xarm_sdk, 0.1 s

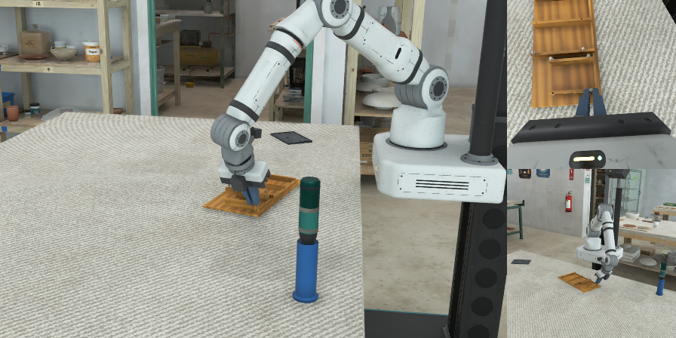R 476 278 801, -18 -48 -86, -95 30 3, 6. Base. Camera 301 1738 1335, 11 -95 -30, -99 -12 1
arm.set_servo_cartesian([476.0, 278.0, 800.6, 178.0, -30.6, -106.4])
arm.set_gripper_position(46)
base.move(0.0, 0.0, 0.0)

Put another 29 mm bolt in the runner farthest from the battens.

arm.set_servo_cartesian([475.7, 277.2, 800.4, 178.0, -30.8, -106.4])
arm.set_gripper_position(162)
base.move(-0.1, 0.0, 0.0)
